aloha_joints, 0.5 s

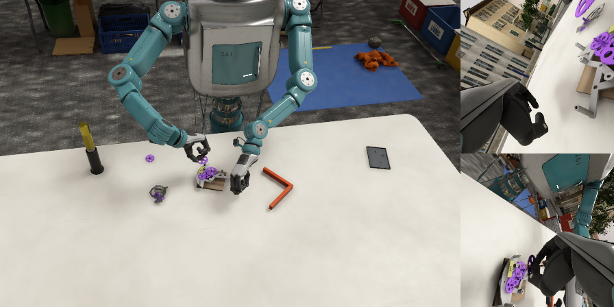R joints 65 44 -61 77 112 -78 -115, 518 -194 845, 28 31 -91, -62 78 8, 0, tips 18 39 106, 20 52 108, 6 44 67. L joints 67 -1 -78 56 8 -36 36, 659 -83 803, 46 2 -89, -67 66 -33, 4, tips 18 -33 106, 18 -61 108, 7 -43 74. Torso joints 261. Base. Camera 1462 -324 1876, -67 16 -72, 20 98 4
[1.165, -0.017, -1.358, 0.985, 0.141, -0.622, 0.632, 0.04, 0.018, -0.033, 0.106, 0.018, -0.061, 0.108, 0.007, -0.043, 0.074, 1.139, 0.769, -1.058, 1.349, 1.962, -1.358, -2.000, 0.00, 0.018, 0.039, 0.106, 0.020, 0.052, 0.108, 0.006, 0.044, 0.067, 0.261, 0.000, 0.000, 0.000]

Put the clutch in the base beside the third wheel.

[1.165, -0.017, -1.358, 0.985, 0.142, -0.622, 0.630, 0.04, 0.018, -0.034, 0.106, 0.018, -0.061, 0.108, 0.006, -0.043, 0.073, 1.036, 0.670, -1.002, 1.263, 1.946, -1.153, -2.104, 0.00, 0.019, 0.042, 0.105, 0.020, 0.049, 0.106, 0.006, 0.044, 0.067, 0.261, 0.000, 0.000, 0.000]
